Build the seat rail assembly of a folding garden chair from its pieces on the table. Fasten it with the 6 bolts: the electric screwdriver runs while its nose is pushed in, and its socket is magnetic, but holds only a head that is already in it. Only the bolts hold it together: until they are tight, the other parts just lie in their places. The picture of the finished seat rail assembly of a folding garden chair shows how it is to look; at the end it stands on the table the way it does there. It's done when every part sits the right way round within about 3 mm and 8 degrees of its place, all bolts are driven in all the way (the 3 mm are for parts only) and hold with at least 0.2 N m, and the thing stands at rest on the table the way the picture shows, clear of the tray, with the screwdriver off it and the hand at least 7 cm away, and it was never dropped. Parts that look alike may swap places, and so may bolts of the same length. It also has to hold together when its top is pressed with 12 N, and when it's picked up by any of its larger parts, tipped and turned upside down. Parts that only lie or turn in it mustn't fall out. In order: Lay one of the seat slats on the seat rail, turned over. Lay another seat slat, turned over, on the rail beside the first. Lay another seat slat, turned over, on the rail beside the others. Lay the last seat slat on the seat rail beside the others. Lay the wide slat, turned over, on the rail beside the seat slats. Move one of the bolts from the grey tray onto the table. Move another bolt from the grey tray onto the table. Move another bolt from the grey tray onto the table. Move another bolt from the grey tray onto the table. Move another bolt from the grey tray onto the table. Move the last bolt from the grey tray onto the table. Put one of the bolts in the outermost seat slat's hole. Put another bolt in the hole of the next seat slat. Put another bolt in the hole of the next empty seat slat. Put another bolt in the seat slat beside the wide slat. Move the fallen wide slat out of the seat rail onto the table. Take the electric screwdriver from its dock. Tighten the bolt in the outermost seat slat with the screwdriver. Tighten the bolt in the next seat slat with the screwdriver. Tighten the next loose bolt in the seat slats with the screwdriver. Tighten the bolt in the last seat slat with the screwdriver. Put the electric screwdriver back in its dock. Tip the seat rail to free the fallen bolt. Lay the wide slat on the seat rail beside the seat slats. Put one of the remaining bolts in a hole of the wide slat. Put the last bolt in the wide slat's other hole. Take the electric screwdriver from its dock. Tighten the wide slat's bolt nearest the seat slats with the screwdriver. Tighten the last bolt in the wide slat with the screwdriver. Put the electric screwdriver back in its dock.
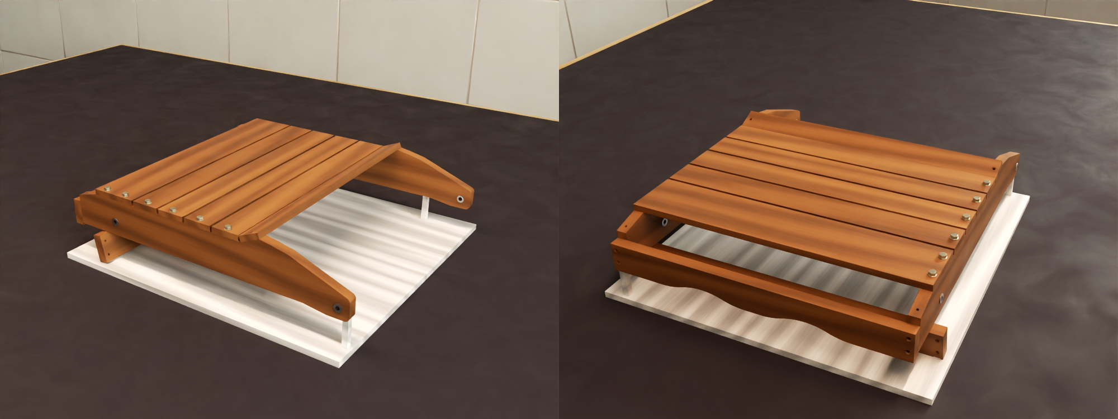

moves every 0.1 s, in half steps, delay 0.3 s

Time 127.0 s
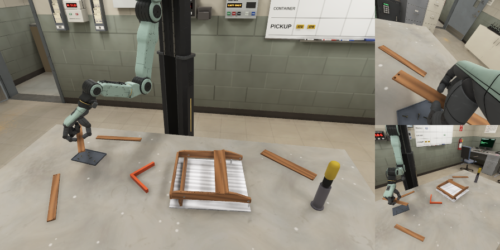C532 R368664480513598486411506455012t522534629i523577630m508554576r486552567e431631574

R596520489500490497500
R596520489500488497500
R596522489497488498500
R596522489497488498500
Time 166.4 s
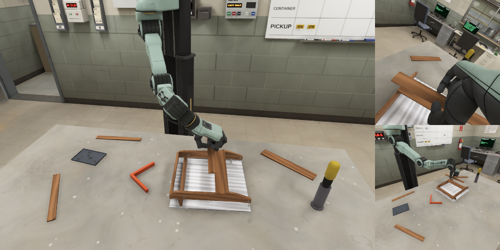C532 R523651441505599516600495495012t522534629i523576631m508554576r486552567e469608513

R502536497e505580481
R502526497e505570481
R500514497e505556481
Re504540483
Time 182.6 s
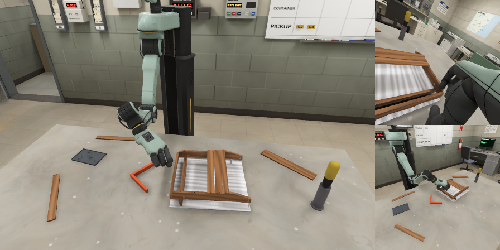C532 R474663433524597494562481424026t522525628i522588630m508552590r486549580e444657531

R399502486508546499500
R396502486507546498500
R396500483506548499500
R398500483507548501500
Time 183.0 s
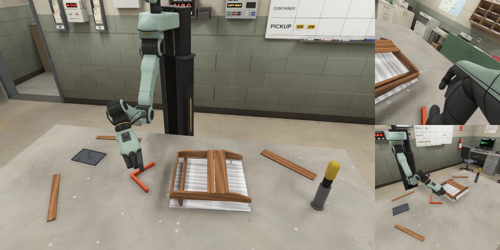C532 R451663430522597491530485406026t522525628i522588630m508552590r486549580e437659534

R398498483507546501500
R397498484507546501500
R397500484507548501500
R399500486507548501500
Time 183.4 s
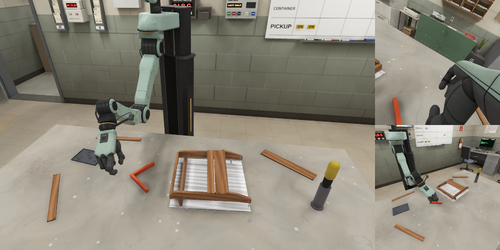C532 R425663426520597489489491401026t522525628i522588630m508552590r486549580e432658534

R400504484507546501500
R398510483507546501500
R398518483506548499500
R401524483506546499500
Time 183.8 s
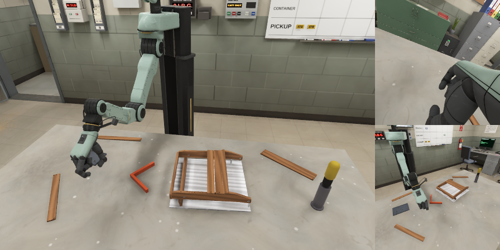C532 R402663423517598488454497411026t522525628i522588630m508552590r486549580e426653530

R406530483507544501500
R410534484507542501500
R419538486504538501500
R432536489504532501500
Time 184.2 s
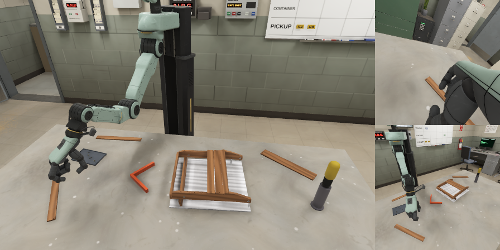C532 R380667419515598487426502432026t522525628i522588630m508552590r486549580e420645525

R448530492504526501500
R465522493503518502500
R481514495500510503500
hold
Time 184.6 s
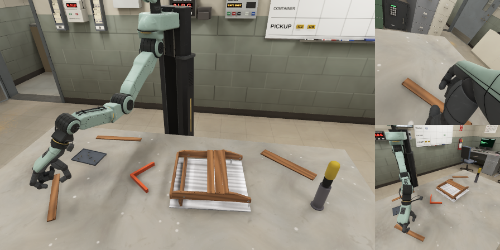C532 R363675417513599488411506455026t522525628i522588630m508552590r486549580e415634519

hold
R502500501
hold
hold
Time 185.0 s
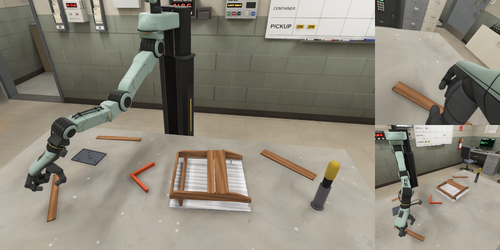C532 R359678416511599488408506461026t522525628i522588630m508552590r486549580e413629517

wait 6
R500508500
R498520499
R497538498
R495554496
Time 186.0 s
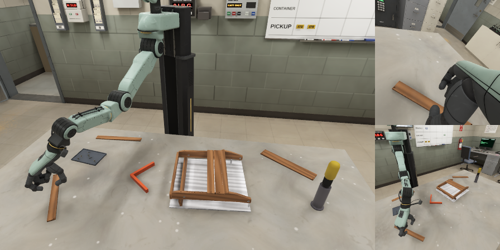C532 R359678416511599488408505461026t522525628i522588630m508552590r486549580e413629517

R497556498497502500500
R498544499
R498532499
R498520499
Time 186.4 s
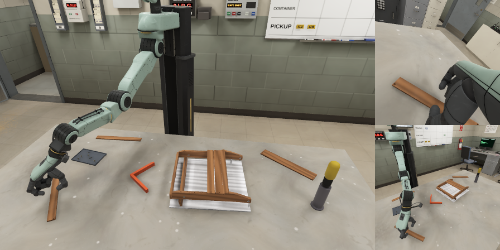C532 R359684416511599488408505461026t522525628i522588630m508552590r486549580e413629516

R500512500
hold
hold
hold
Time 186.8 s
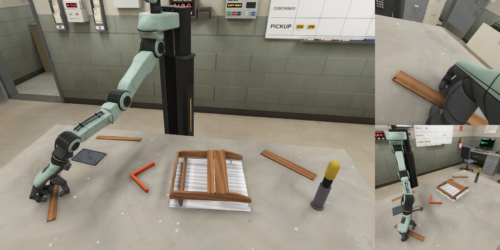C532 R358694415511599487408505462026t522525628i522588630m508552590r486549580e412628516

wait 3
R500502500
Rt500502500i500498500
Rt500505500i501495500
hold
R502502501t500504500i500495500
Ri500495500
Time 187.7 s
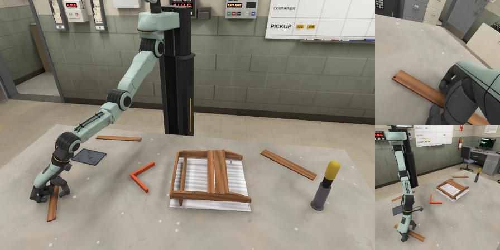C532 R358694415510599487408505462025t522526629i522587630m508552590r486549580e413628516

R500502500
Rt500502500i501496500
Rt500503500i500496501
Rt500503500i500496501
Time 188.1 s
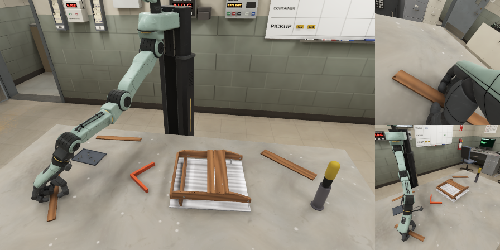C532 R358694416510599487408505462017t522530629i523582630m508552590r486549580e413628516

Rt500503500i500496500
Rt500499500i500499500
Rt500501499i500498499m500500499r500500499
Rt500502498i500497498m500500497r500500497
Rt500503499m500500496r500500496
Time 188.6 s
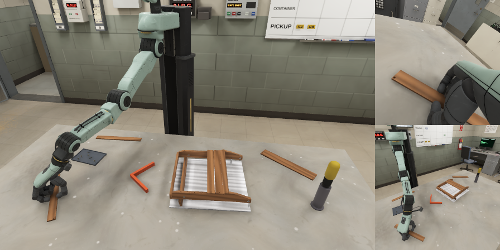C532 R358694415510599487408505462012t522533629i523577631m508552590r486549580e412628516

Rt500503499i501496499m500500496
Rt500503499i501495499m500500496r500500497
Rt500504499i501494498m500500496r500500497
Rm500500496r500500497
R500494500t500505498i501493497m500500496r500501497
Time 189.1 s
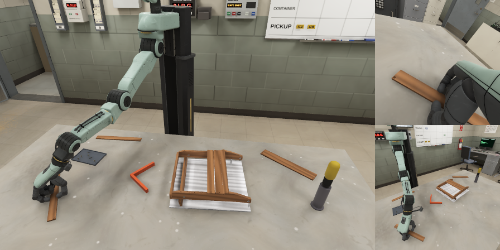C532 R358694416510599487408505462011t522534628i523577630m508552585r486549576e413628516

R500480500i501493498m500500496r500501497
R500470500r500501497
R502472501m500501498r500501497
R500482500m500501498
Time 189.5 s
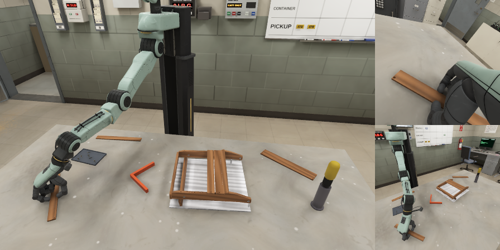C532 R358693416511599487408505462011t522534629i523577630m508552580r486549572e413628516

Rm500501498r500501498
Rm500501499r500501499
hold
hold
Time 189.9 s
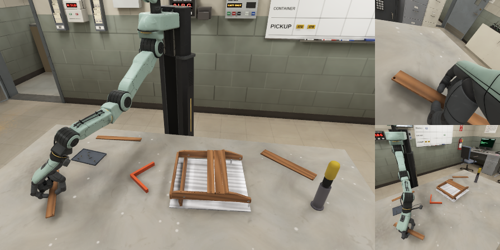C532 R358688415510599487408505462012t522534629i523577631m508553576r486551568e413629517

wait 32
R500496500
R500486500e500488500
R502474501e500472500
R502460501e500460500
R500452500e500452500
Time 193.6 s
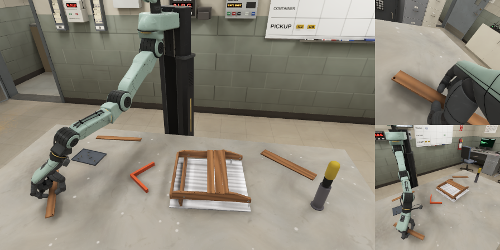C532 R358688415511599487408505462012t522534629i523577631m508554576r486551567e413629517

R500444500e500442500
R500438500e500434500
R500434500e502428501
R500434503e500422503
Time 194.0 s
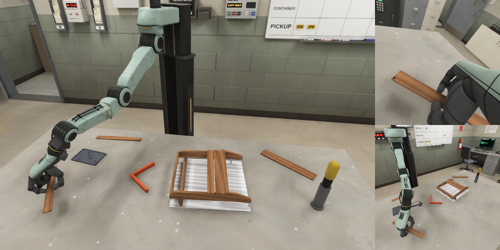C532 R358680415511599487408505462012t522534629i523577631m508554576r486551567e413621517

R500436503e503420505
R500440503e502420507
R502450504e504422508
R502460504e504430511
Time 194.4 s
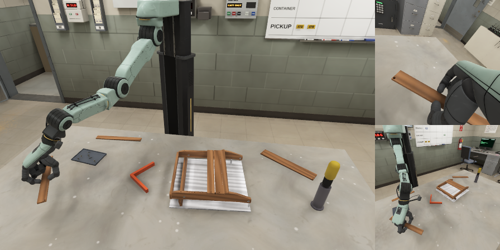C532 R358666415511599488408506462012t522534629i523577631m508554576r486551567e412609516

R502472504e504442511
R502484504e504458511
Re504474508
hold
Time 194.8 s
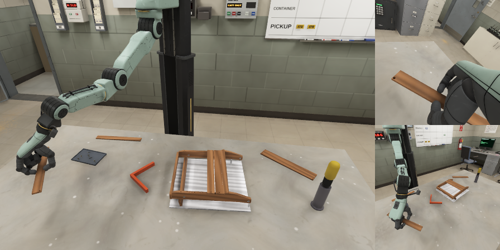C532 R358654415511599489408506462012t522534629i523577631m508554576r486551567e412598515

hold
Ri501494497
hold
hold
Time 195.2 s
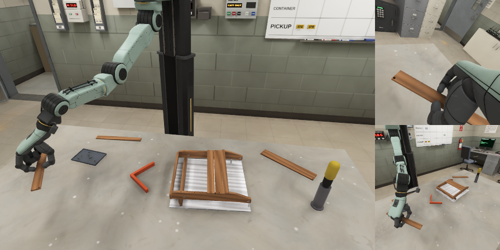C532 R358652415511599487408505462012t522534629i523577631m508554576r486551567e413592517

hold
hold
hold
hold
hold
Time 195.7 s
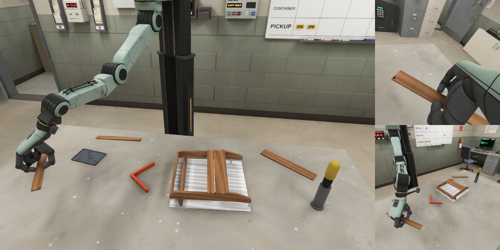C532 R358652415511599487408505462012t522534629i523577631m508554576r486551567e413593517

R502500504500498500500
R512502514500496500500
R521506525500494500500
R532510533498488499500
R537514540498486499500
R539516547500486497500
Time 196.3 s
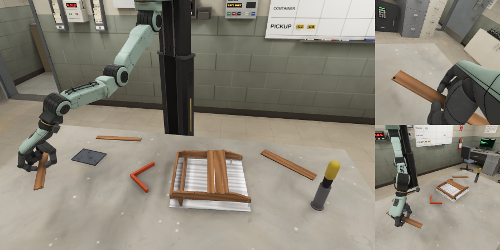C532 R359652417511599487408505461012t522534629i523577631m508554576r486551567e414596518

R544516553500484497500
R551520561500480497500
R557522566500478497500
R559524570500478497500
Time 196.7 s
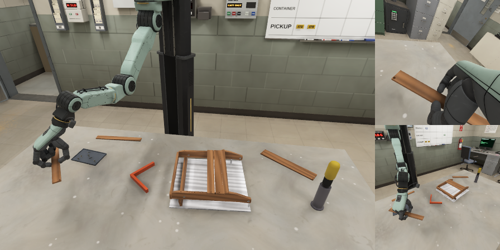C532 R368655427513598487413505451012t522534629i523577631m508554576r486551567e418612529

R561524572501478496500
R563524571501476496500
R562524570501476496500
R562524570499478494500
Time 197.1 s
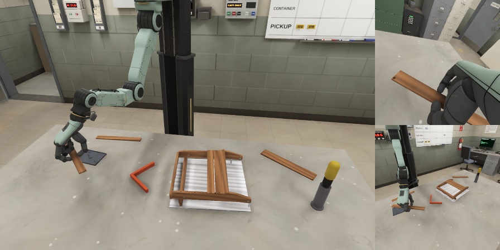C532 R381660442516598488422505437012t522534629i523576631m508554576r486551567e425628544

R562522570498478496500
R561522572500476497500
R561524572501476496500
R562524570501478496500
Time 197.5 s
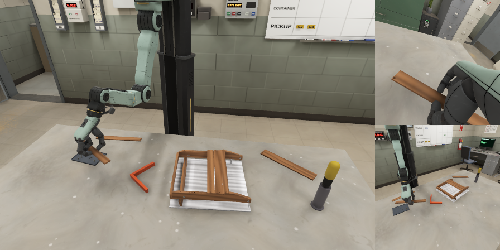C532 R395665458520598490434506425012t522534629i523576631m508554576r486551567e431639561

R562522570501478496500
R561522572499476494500
R561524572498476496500
R560524569500478497500
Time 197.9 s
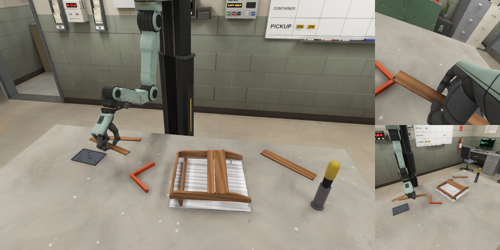C532 R407669472522597493447506416012t522534629i523576631m508554576r486551567e438645577

R552520562501480496500
R544516553500484497500
R531512538500488497500
R520508523500492497500
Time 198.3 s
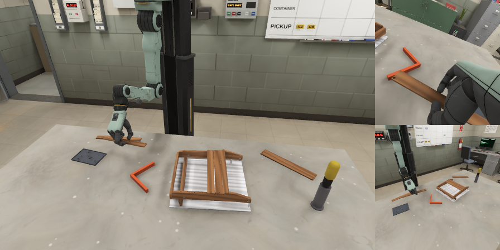C532 R422674490525597496464506407012t522534629i523576631m508554576r486551567e445648595

R508504509501496498500
hold
hold
R500500500
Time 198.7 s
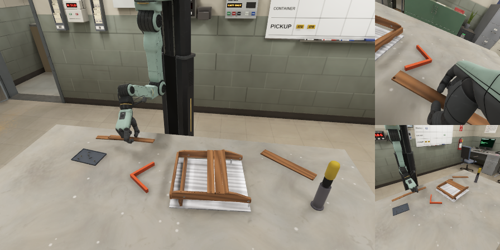C532 R429677498526596498472505404012t522534629i523576631m508554576r486551567e449648605

hold
B500500498
R494500501 B500500493
R488500503500502500500 B500500486
R481500505500506500500 B500500480
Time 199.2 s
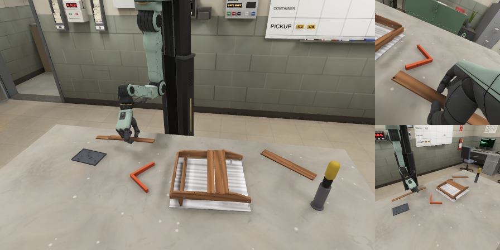C532 R429677497527596498472506404012t522534629i523576631m508554576r486551567e449648604

R478500508500506500500 B500500473
R477498510500506500500 B500500467
R477498510500506500500 B500500461
R480500509500504500500 B500500456
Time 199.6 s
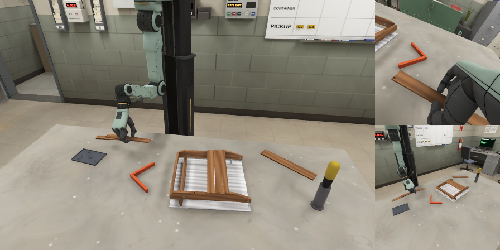C532 R422677499526596497467506406012t522534629i523576631m508554576r486551567e449648605

R481500508500504500500 B500500451
R483500509500506500500 B500500447
R484500510 B500500443
R487500510502504501500 B500500440
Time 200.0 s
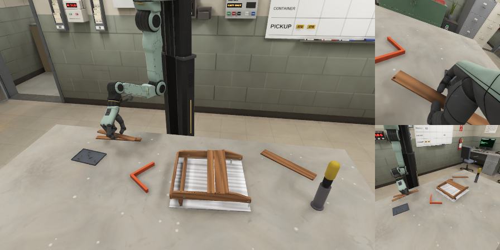C532 R406677506526596493454506411012t522534629i523576631m508554576r486551567e448648606

R489500507 B500500437
R492500507499502502500 B500500435
R492500507499502502500 B500500434
R495500506500502500500 B500500433
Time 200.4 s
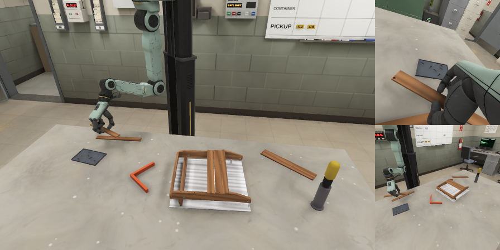C532 R382677521524596488435506424012t522534629i523576631m508554576r486551567e447648609

R498500503 B500500433
R499500502 B500500433
B500500435
R501498498 B500500437
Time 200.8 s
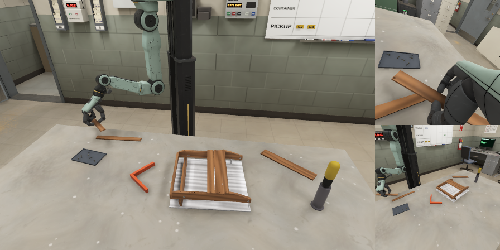C532 R363677541520596482420506440012t522534629i523576631m508554576r486551567e446648612

R504498495 B500500439
R503500493 B500500442
R503500490500498500500 B500500446
R506500487500496500500 B500500451
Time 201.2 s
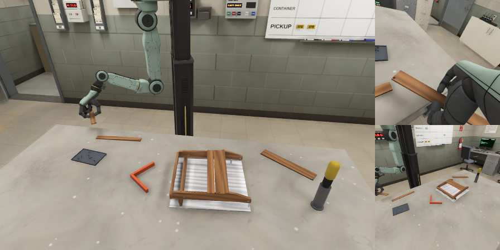C532 R350677562516596479410506458012t522534629i523576631m508554576r486551567e445648615

R507500485500496500500 B500500456
R505500484500496500500 B500500461
R505500481500496500500 B500500466
R505500481500496500500 B500500472
